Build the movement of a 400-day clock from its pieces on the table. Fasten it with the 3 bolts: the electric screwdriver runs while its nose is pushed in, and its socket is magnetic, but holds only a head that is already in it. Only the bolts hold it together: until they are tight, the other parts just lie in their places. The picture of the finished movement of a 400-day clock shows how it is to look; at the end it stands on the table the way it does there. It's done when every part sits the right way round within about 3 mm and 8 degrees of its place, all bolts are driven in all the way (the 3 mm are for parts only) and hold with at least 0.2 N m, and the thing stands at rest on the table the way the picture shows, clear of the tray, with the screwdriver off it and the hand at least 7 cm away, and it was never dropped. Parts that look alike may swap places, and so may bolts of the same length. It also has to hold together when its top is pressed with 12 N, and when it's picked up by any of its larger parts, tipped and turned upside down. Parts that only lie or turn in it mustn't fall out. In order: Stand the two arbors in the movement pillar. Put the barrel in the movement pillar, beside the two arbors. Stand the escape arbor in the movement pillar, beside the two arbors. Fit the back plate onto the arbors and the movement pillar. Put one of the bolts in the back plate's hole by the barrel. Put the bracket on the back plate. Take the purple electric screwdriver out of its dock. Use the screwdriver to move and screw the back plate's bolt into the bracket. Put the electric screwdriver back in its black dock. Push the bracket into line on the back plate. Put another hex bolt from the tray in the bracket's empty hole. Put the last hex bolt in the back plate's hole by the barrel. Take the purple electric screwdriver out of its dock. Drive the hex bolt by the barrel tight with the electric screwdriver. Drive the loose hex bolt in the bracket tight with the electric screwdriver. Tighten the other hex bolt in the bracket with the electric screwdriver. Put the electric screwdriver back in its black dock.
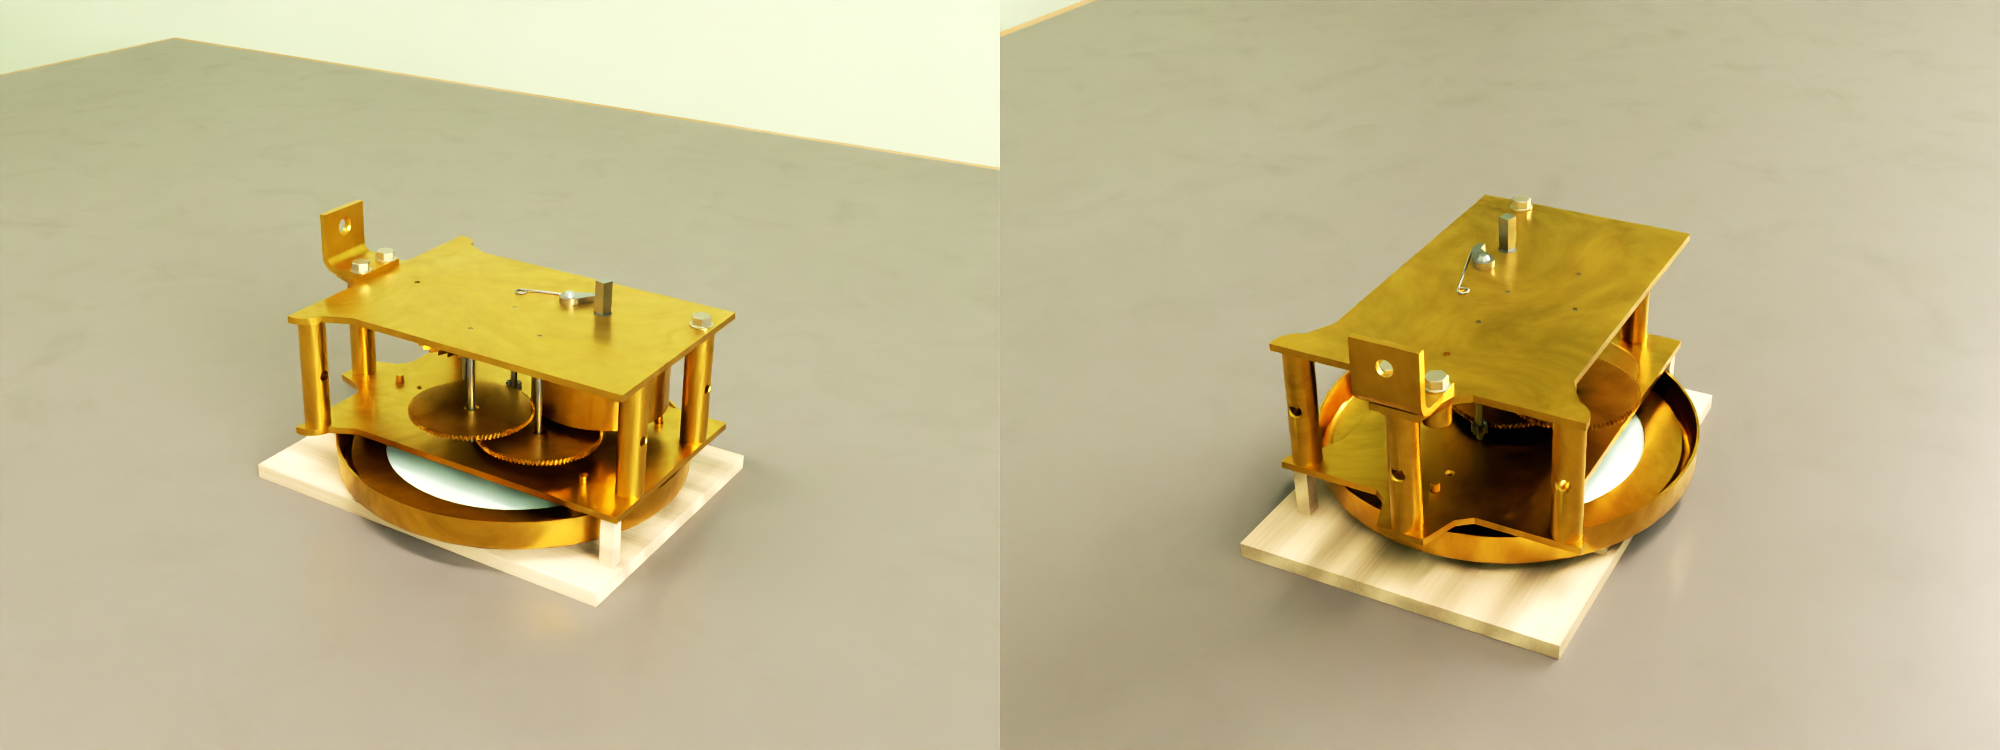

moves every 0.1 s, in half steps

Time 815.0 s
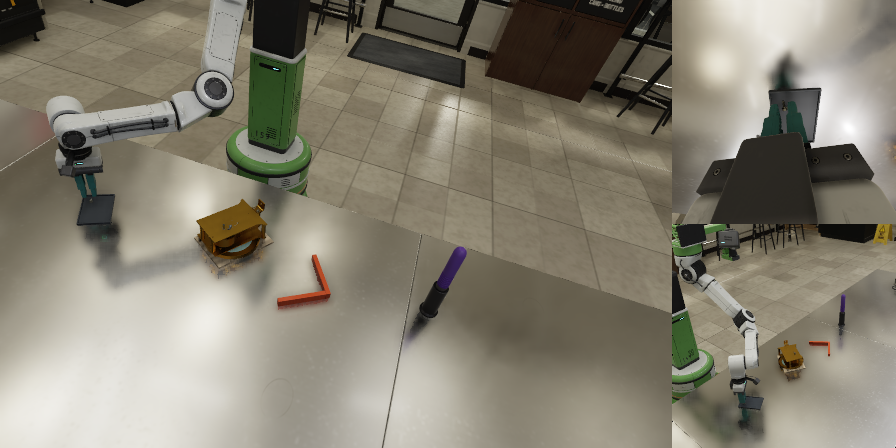C542 R364704467499600500593501537012e440635501

R503502490
R503502490
R503502490
R503504490
R505504488500502500500
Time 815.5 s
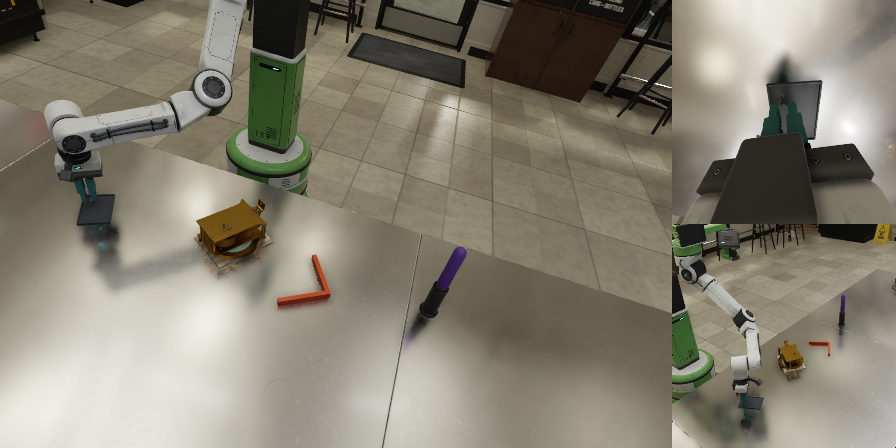C542 R365705464500600501593500536012e439634501

R502504491
R501508496
R500510500
R502510501
R500508500
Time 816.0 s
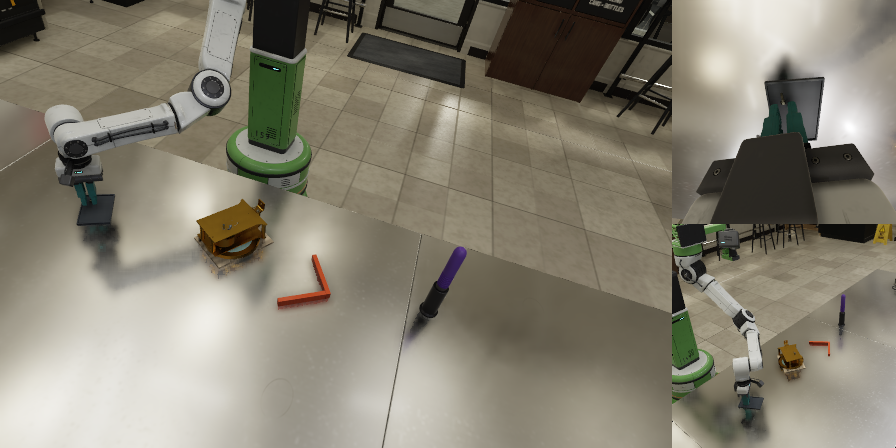C542 R366707463500600501593500536012e438634501

R500508500
R499506502
R500506500
R500506500
R500506500
